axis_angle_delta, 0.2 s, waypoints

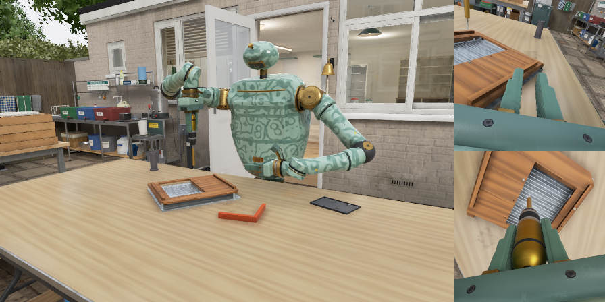R 524 -89 1037, 0 0 -100, 98 18 0, 30. L 378 84 874, 0 -100 -8, -100 0 0, 18. Base. Camera 1456 730 1182, -80 -56 -19, -57 82 -2

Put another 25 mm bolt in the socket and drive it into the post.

right position: 3.4 -3.8 -0.9; rotation: -0.51 -0.83 -0.23 0.3; gripper: 1.8
left position: 0.0 0.0 0.0
base: 0.0 0.0 0.0
